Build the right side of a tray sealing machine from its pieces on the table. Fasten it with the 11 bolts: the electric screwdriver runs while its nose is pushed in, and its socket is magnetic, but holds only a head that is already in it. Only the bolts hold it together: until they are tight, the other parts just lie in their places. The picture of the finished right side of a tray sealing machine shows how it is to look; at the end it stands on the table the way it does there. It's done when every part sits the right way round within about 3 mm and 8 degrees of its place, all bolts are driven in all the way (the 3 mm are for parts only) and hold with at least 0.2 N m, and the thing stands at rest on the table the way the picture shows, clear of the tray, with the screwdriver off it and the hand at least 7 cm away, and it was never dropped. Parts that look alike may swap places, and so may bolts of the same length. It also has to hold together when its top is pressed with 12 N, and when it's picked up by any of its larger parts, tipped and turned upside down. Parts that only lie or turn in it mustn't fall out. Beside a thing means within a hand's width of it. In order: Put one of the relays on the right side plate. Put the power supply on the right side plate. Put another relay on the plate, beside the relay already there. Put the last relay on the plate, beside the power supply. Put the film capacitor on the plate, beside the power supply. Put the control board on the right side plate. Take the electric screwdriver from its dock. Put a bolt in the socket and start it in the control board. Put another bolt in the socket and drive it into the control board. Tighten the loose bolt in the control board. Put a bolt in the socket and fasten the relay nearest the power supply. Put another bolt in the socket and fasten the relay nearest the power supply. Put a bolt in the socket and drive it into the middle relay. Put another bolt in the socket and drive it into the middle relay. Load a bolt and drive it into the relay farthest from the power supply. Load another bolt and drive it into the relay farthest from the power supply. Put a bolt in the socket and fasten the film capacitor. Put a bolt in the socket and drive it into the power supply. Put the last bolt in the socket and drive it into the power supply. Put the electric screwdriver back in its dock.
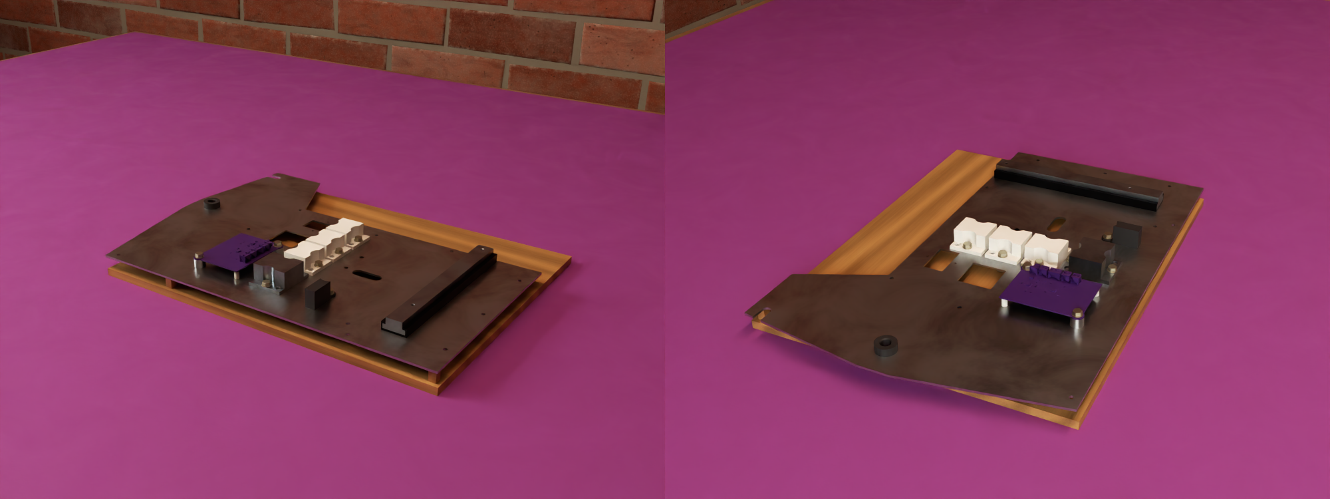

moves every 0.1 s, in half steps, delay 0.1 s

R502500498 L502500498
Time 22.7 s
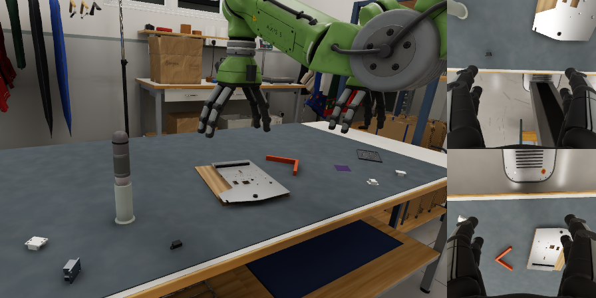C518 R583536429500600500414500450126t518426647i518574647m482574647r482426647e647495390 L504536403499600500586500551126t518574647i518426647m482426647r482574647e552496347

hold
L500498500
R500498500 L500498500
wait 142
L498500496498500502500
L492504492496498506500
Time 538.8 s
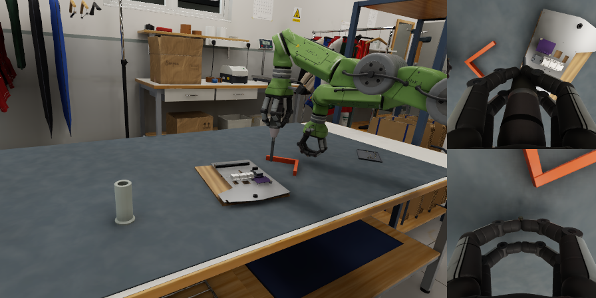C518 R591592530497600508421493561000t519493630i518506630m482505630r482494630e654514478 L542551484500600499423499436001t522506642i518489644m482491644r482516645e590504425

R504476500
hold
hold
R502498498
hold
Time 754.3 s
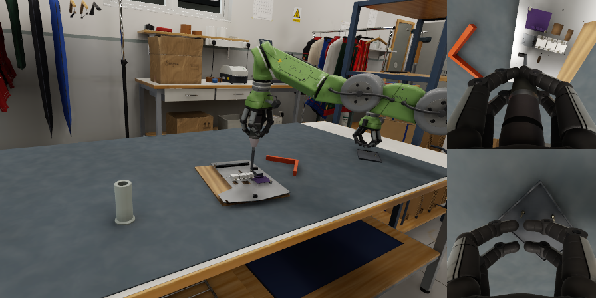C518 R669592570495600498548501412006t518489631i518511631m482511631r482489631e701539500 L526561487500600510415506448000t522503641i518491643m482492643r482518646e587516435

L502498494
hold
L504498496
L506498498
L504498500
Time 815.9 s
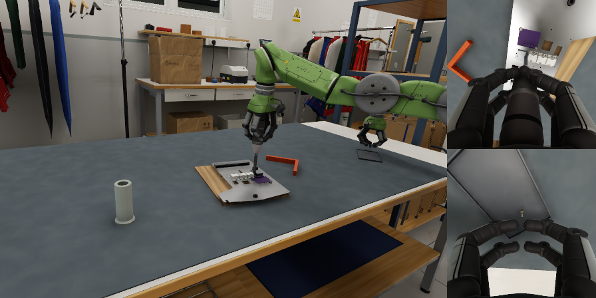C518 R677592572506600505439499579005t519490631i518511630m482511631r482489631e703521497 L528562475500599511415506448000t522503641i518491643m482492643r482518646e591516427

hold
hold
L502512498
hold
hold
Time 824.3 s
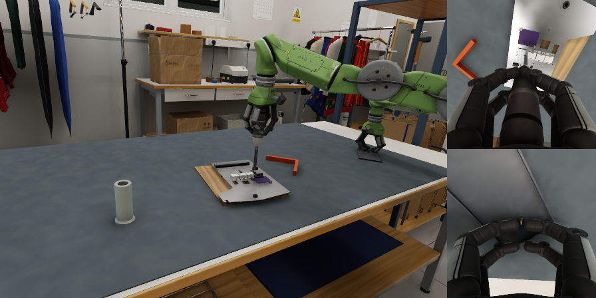C518 R676599572506600505439500579005t519490631i518511630m482511631r482489631e702522498 L527556475501599511415507448000t522503641i518491643m482492643r482518646e592508427

R502506498
hold
hold
Rt499502500i500499500m500499501r500501500
Rt500505500i500495500m500496501r500505500
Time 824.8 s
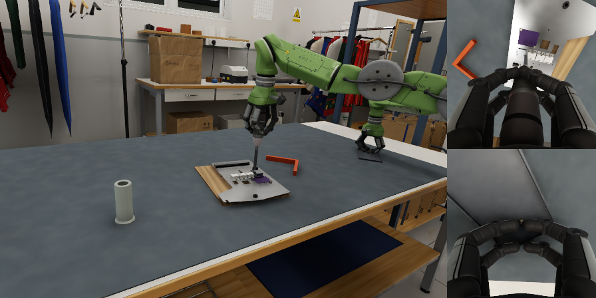C518 R677600572506600506439499579005t519490630i518511630m482510630r482489630e702522498 L527556475501599511415507448000t522503641i518491643m482492643r482518646e592508427

R504506496t500505500
R504506496t500504500i500495500m500496501r500504501
Rt500499500i500499499m500500501r500501500
Rt500502498i500495497m500496498r500504498
Rt500503497i500493495m500495496r500505496
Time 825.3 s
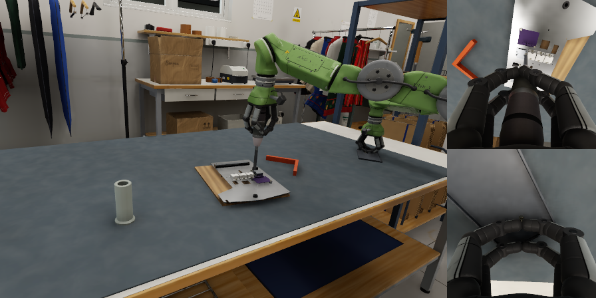C518 R676600573506600506439499579000t519494631i518507631m482507630r482493630e702522498 L527556475501599511415507448000t522503641i518491643m482492643r482518646e592508427

Rt500505497i500493496m500493497r500507496
Ri500492496m500493497r500507496
Rt500506497i500491495m500493496r500508496
Rt500506496i500490494m500492495
Rr500508495
Rm500492496
Rt500507496r500509495
R504502496i500488493m500490495r500510494
R504498496
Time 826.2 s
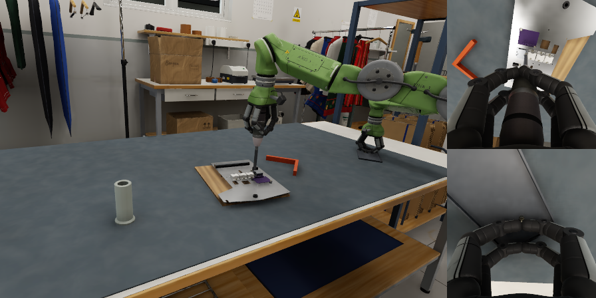C518 R677600572506600505439499579000t519494630i518507630m482506629r482495629e702522499 L527556475501599511415507448000t522503641i518491643m482492643r482518646e592508427

R502492494
R502484494t500508495
R500484490498500502500
R499490486496500504500
R499500486496500504500
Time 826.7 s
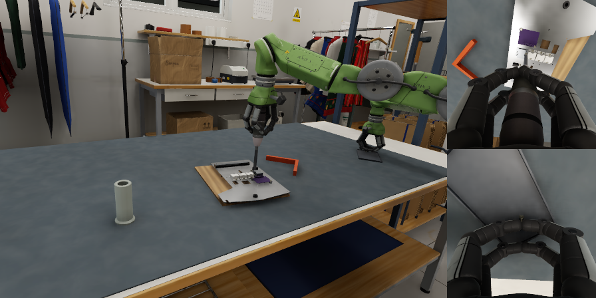C518 R676598571505600504439499579000t519494630i518507631m482505629r482495629e703522497 L527556475501599511415507448000t522503641i518491643m482492643r482518646e592508427

R499510488496500504500
R500514490
R502510496t500507495
R502506498
R502506498
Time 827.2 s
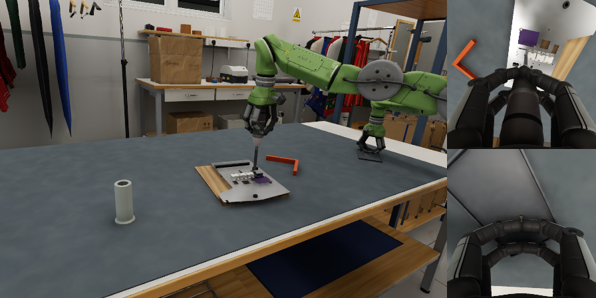C518 R676600569503600502439500579000t519494630i518507631m482505629r482495629e703523497 L527556475501599511415507448000t522503641i518491643m482492643r482518646e592508427

hold
hold
hold
hold
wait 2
R502500498
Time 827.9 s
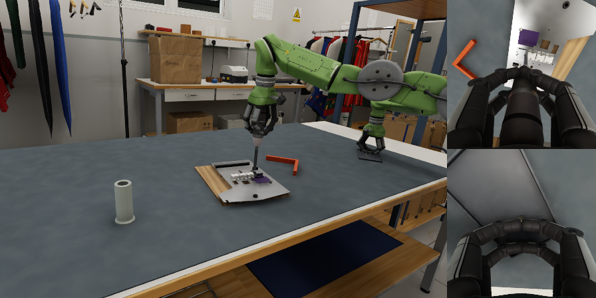C518 R676600569502600502439500579000t519494630i518507630m482505629r482495629e703523497 L527556475501599511415507448000t522503641i518491643m482492643r482518646e592508427

R504496498
R504488498
R502480498
R502476498
R502476498
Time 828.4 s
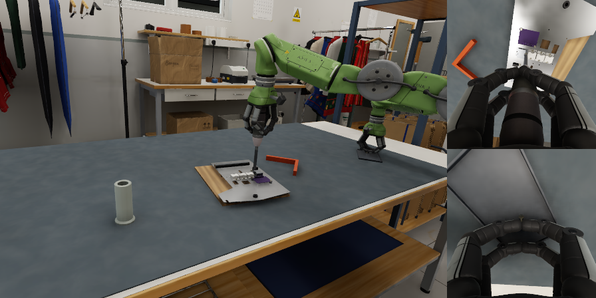C518 R676598569502600502439500579000t519494630i518507630m482505629r482495629e703522496 L527556475501599511415507448000t522503641i518491643m482492643r482518646e592508427

R502482500
R502490498
R502494498
hold
hold
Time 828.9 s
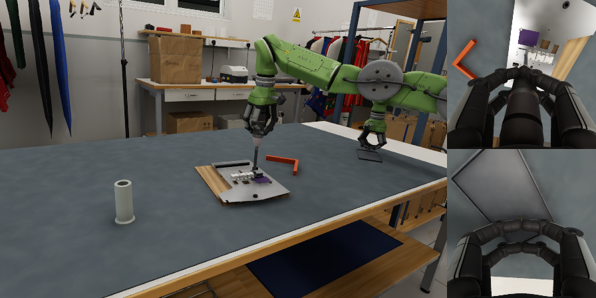C518 R676594569503600502439500579000t519494630i518507630m482505629r482495629e703521496 L527556475501599511415507448000t522503641i518491643m482492643r482518646e592508427

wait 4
R502500500
R502504500
R504508500i500488492
R502512500
R502516500500502502500
R502516498
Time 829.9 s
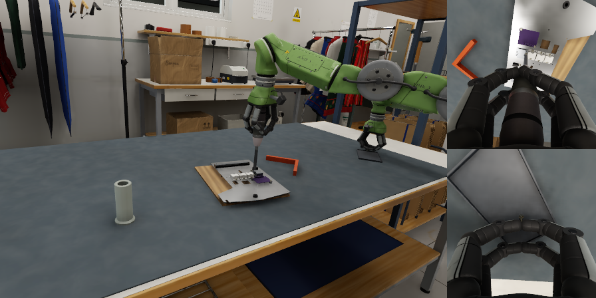C518 R676596569503600502439500579000t519494630i518507630m482505629r482495629e703521496 L527556475501599511415507448000t522503641i518491643m482492643r482518646e592508427

R502512500
R502506498
R502502498t500504498i500492496m500494497r500506497
Rt500501499i500499499m500499499r500501499
Rt500499500i500501500m500501500r500499500
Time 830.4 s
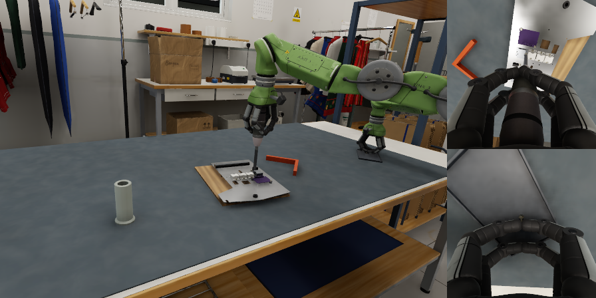C518 R676600569502600502439500579000t519494630i518507630m482505629r482494629e703522497 L527556475501599511415507448000t522503641i518491643m482492643r482518646e592508427

Rt500498500i500502500m500501500r500499500
Rt500497500i500503500m500502500r500498500
Rt500496500i500503500m500503500r500497500
hold
Rm500502501
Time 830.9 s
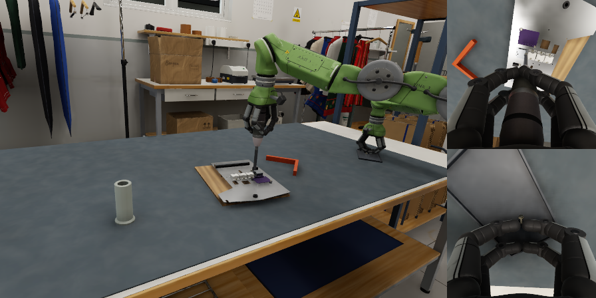C518 R676600569502600502439500579003t519491630i518510631m482508629r482492630e703522497 L527556475501599511415507448000t522503641i518491643m482492643r482518646e592508427

Ri500501500r500499501
Rm500501501
hold
Rr500499500
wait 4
R502500496
R498500494
R498502494500498500500
R500502498
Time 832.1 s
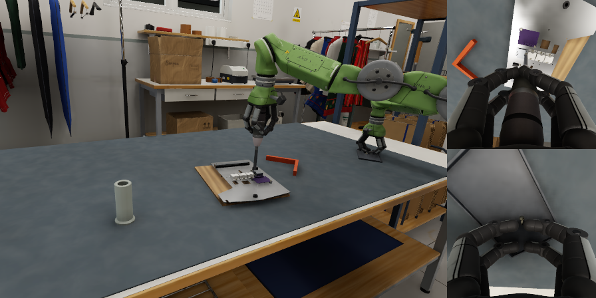C518 R675600569502600502439500579006t519489630i518511631m482510630r482489631e703523496 L527556475501599511415507448000t522503641i518491643m482492643r482518646e592508427

R500502498
hold
hold
Rt500502500i500498500m500497500r500503500
Rt500505500i500495500m500495500r500505500
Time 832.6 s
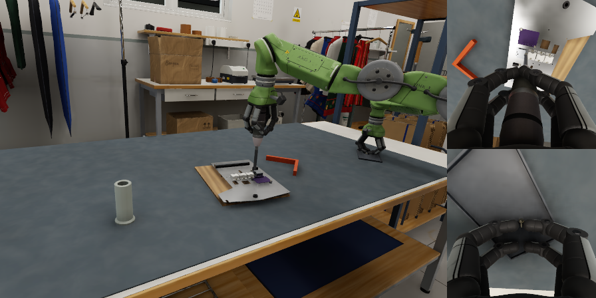C518 R675600568502600502438500579006t519489630i518511630m482510631r482489631e703523497 L527556475501599511415507448000t522503641i518491643m482492643r482518646e592508427

Rm500495500r500505500
Rt500504501i500495501m500496500r500505500
Rt500500499i500498500m500498499r500503499
Rt500502498i500495497m500495496r500505496
hold
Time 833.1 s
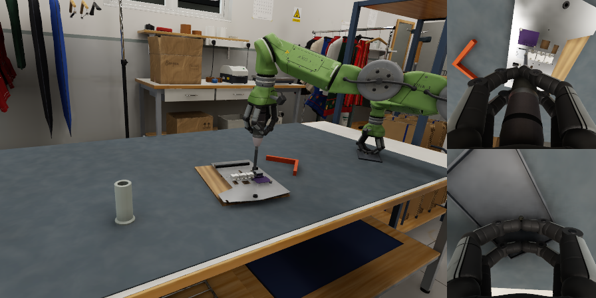C518 R675600568502600502439500579000t519493630i518507631m482506631r482493631e703523497 L527556475501599511415507448000t522503641i518491643m482492643r482518646e592508427

Rt500504498i500494497m500493497r500506497
Rt500505498m500493497r500507497
Rt500505497i500493496m500492496r500508496
Ri500492495m500492495
Rt500506496i500491494m500491494r500509494
Ri500490494m500490494r500510494
R502496498t500507496
R502492498t500507495i500489493m500489493r500512493
R502484500t500508495i500488492m500488492r500512492
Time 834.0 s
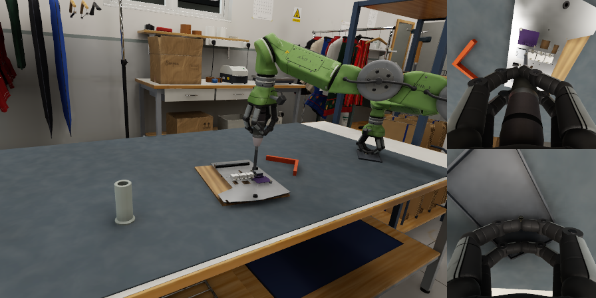C518 R675600568502600502439500579000t519493630i518506631m482505630r482494630e703523496 L527556475501599511415507448000t522503641i518491643m482492643r482518646e592508427

R504476500
R504474500
R502478498
R502486498
R500492498
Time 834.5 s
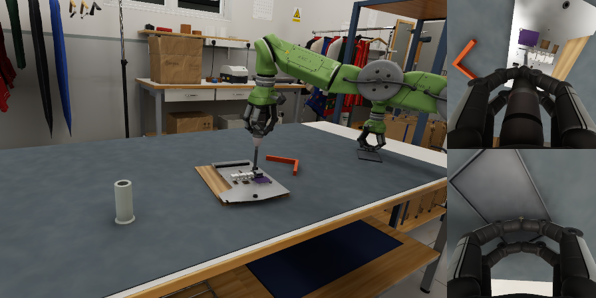C518 R675595568502600502439500579000t519494630i518507631m482505630r482494630e703521496 L527556475501599511415507448000t522503641i518491643m482492643r482518646e592508427

hold
hold
R504498498
hold
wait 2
R498496498 L504494500
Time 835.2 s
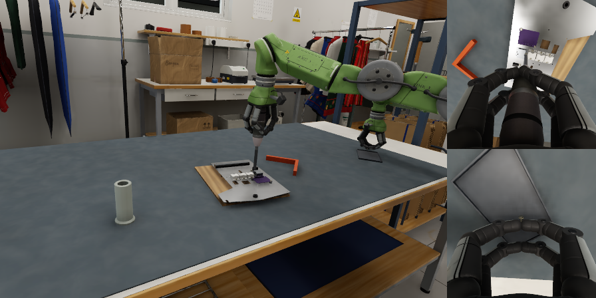C518 R675594568502600502438500579000t519494630i518507631m482505630r482494630e703521496 L527556475501599511415507448000t522503641i518491643m482492643r482518646e592508427

R492492492498502504500 L510494502502500498500
R481484485496502508500 L520492505504500494500
R465472474495502512500 L533490511508500490500
R448460466493504518500 L547490516509500486500
R438458457491504522500 L557490521511500479500
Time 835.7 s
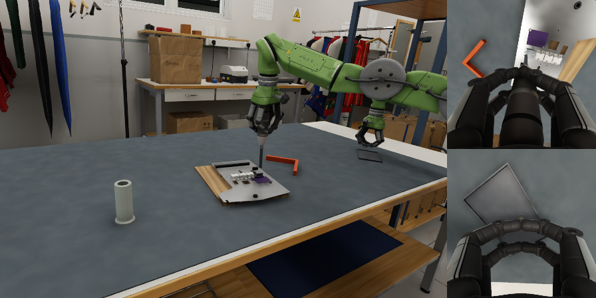C518 R668590564495600499440498580000t519494630i518507631m482505630r482494630e703519494 L533555477507599515416514448000t522503641i518491643m482492643r482518646e593507426

R430462451487504527500 L561490525513500477500
R426474447485504529500 L561492525515500477500e510506500
R423486443483504529500 L561494527515500477500
R423494441481504529500 L561496527513500477500
R423498439481504529500 L563496529513502477500
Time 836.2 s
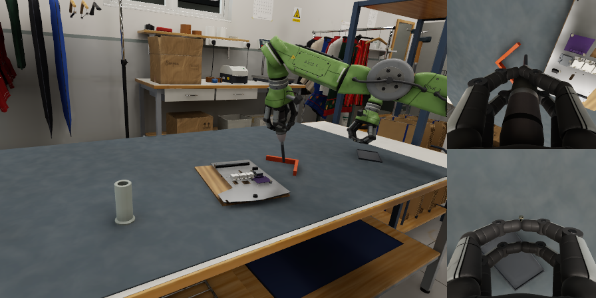C518 R648582550471595488444494583000t519494630i518507631m482505630r482494630e702517489 L549554485526593527421536451000t522503641i518491643m482492643r482518646e597507425

R427502435479504529500 L565498529513502475500e510516500
R431508433479502527500e495530484 L565498527513500475500
R435520433479502527500 L565500527513500475500
R437530435479502525500 L567502531515500475500
R441534441481502521500 L567504531513500477500
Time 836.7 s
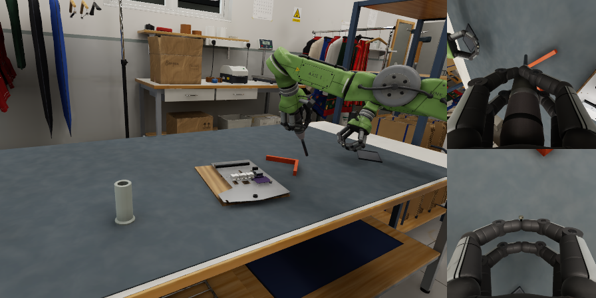C518 R628586532449582472448497585000t519494630i518506631m482505630r482494630e700522484 L567554494545581538431558457000t522503641i518491643m482492643r482518646e601510424

R448532448485500517500 L563506529513502477500
R456518460489500513500 L555504524511502479500
R465502470 L545504518509500484500
R471494477498500504500 L531502513506500490500
R475490481 L516498507504500494500
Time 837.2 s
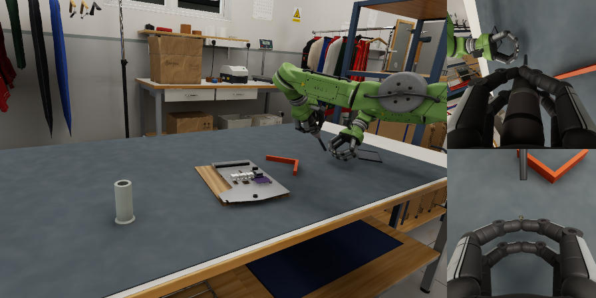C518 R614590520441572464448500585000t519494630i518506631m482505630r482494630e697526482 L582556501558567545442574465000t522503641i518491643m482492643r482518646e606514424

R477488485 L508498504
R481488487 L504498500
R490492490
R496494494
hold
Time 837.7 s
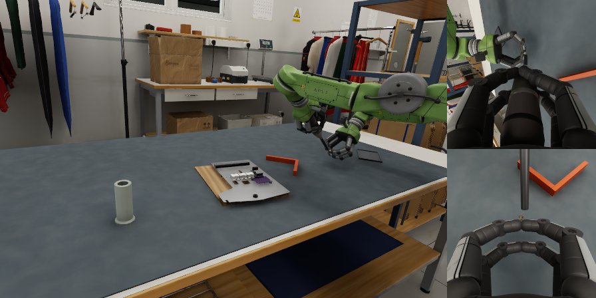C518 R609588517441572464448500585000t519494630i518506631m482505630r482494630e695526481 L583556502559566546444575465000t522503641i518491643m482492643r482518646e606514424

hold
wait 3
Rt500510493i500483487m500483488r500517488
Rt500511492i500482486m500482487r500518487
Ri500481486
hold
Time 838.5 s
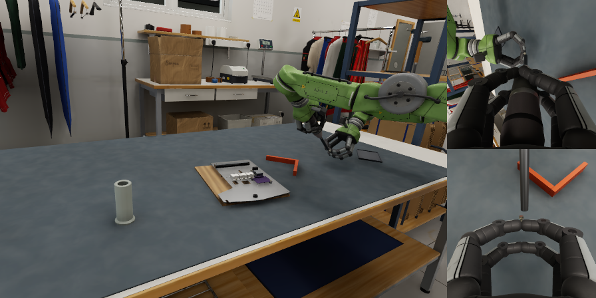C518 R609588517441572464448500585000t519494630i518506630m482505630r482495630e695526481 L583556502559566546444575465000t522503641i518491643m482492643r482518646e606514424

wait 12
R500498500
R494498500
R492498498e492508504
R494494498
R496492498
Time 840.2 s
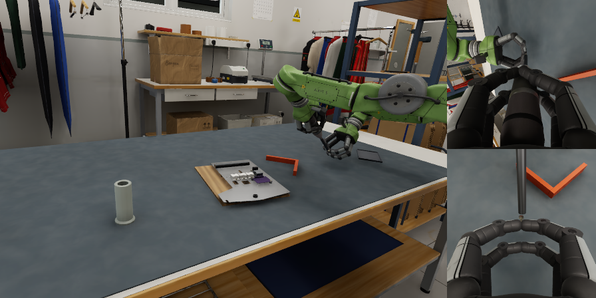C518 R608588517441572464448500585000t519494630i518506630m482505630r482495630e694526482 L583556502559566546444575465000t522503641i518491643m482492643r482518646e606515424

R496490498
R500494496
hold
hold
hold
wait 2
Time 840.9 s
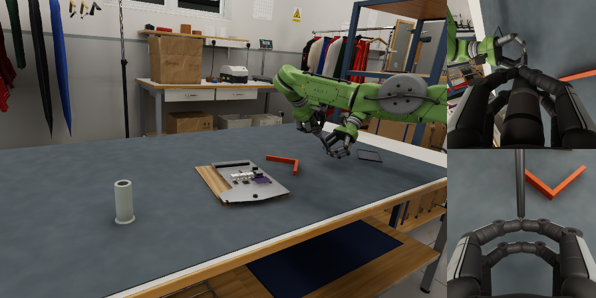C518 R607587517441572464448500585000t519494630i518506631m482505630r482495630e694526482 L582556502559566546444575465000t522503641i518491643m482492643r482518646e606515424

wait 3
Ri501481486
Ri501481486
Ri501481486
R498496498
R496494496e496508502
R496492496
R496490494
hold
R498492496i501481485
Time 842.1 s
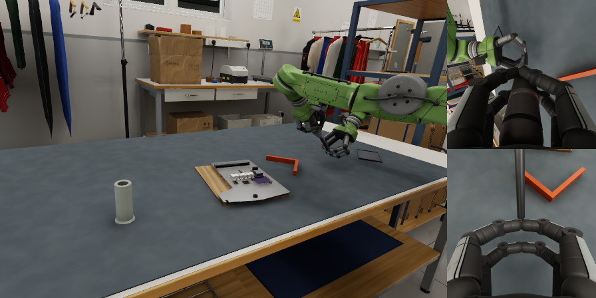C518 R606586517441572464448500585000t519494630i518507631m482505630r482495630e693527482 L582555502559566546444575465000t522503641i518491643m482492643r482518646e606515424

R498492496i501481485
R498492496500500500500i501481485
R498492496i501481485
R498490496i501481485
R496490494i501481485
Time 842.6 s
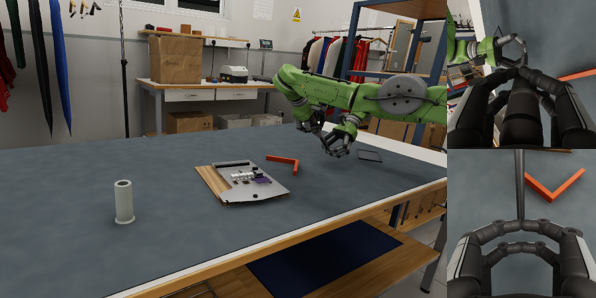C518 R606586516441572464448500585000t519494630i518506631m482505630r482495630e693527481 L582555502559566546444575465000t522503641i518491643m482492643r482518646e606515424

Ri501481485
Ri501481486
R498492498i501481486
Ri501481486
Rt500511493i501482486m500483488r500517488
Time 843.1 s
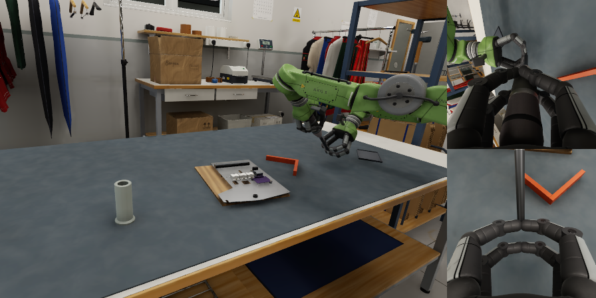C518 R605585516441572464448500585000t519494630i518506630m482505630r482495630e693527481 L582555502559566546444575465000t522503641i518491643m482492643r482518646e606515424

Rt500510494i501483488m500484490r500516490
Rt500508495i501486490m500487492r500514492
Rt500506496i501488491m500489493r500511493
Rt500505497i501490493m500491495r500509495
R500496498t500503499i501493495m500494497r500506497
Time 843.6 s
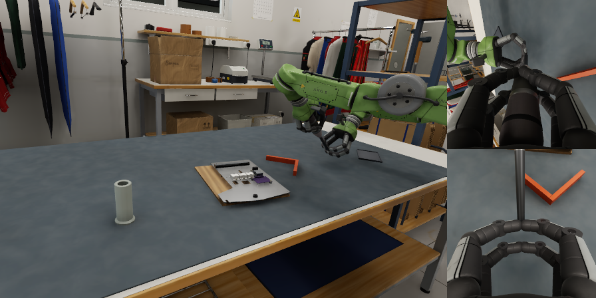C518 R605585516441572464448500585000t518494630i518506631m482505630r482494630e693527481 L582555502559566546444575465000t522503641i518491643m482492643r482518646e606515424

R504498500t500502499i501494496m500495498r500505498
R506500500i501494496r500505497
R508502502i501494496m500495497
R510504502i501493495m500494496r500506496
R512508503i501494495
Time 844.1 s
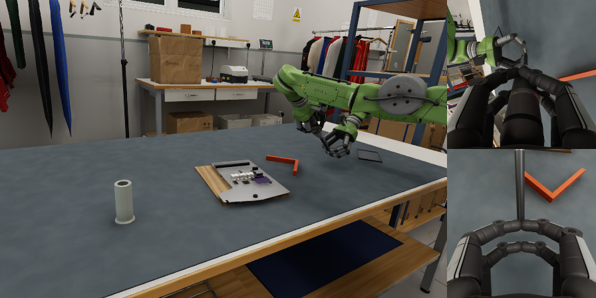C518 R606586517441572464448500585000t518494631i518506631m482505631r482494631e694527481 L582556502559566546444575465000t522503641i518491643m482492643r482518646e606515424

R514512503i501494496m500495497
R516512503t500502499i501494496r500505497
R514510499i501494496
R508506498t500502498i500497498
hold
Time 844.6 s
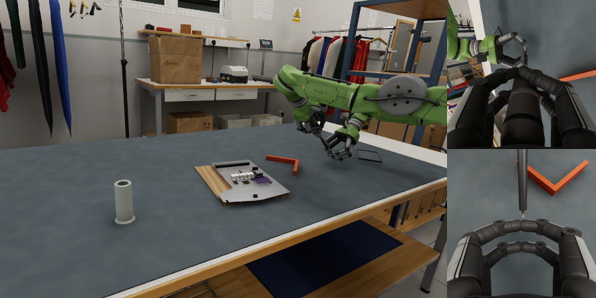C518 R609589517441572464448500585000t518495630i518505630m482505630r482494631e695528481 L583556502559566546444575465000t522503641i518491643m482492643r482518646e606515424

R504498498t500502499
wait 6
Ri500497499m500495498
hold
hold
hold
R504498500t500500499i500499499m500497498r500503498
R508496502t500491501i500509501m500507500r500493500
R518490509504498500500t500480501i500521501m500519500r500481500 L500496496500500502500
R533484521510492500500t500478501i500524501m500523500r500478500 L494492494498500504500
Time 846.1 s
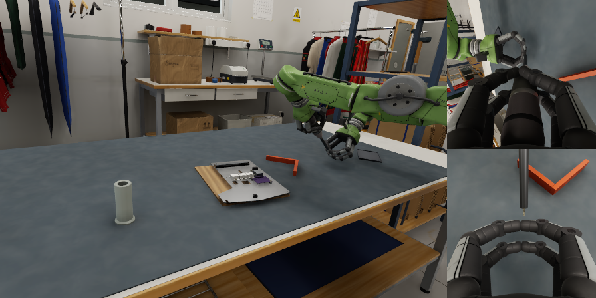C518 R610589517441572464448500585000t518492630i518506630m482507631r482492630e695528481 L583556502559566546444575465000t522503641i518491643m482492643r482518646e606516424

R548480534516484497500 L483488489496500508500e492502504
R560476547526476497500 L467486481493500514500
R569472555534468494500 L453482476489500519500
R573468557538460490500 L443478471487500523500
R575466559540456488500 L440482467485500525500
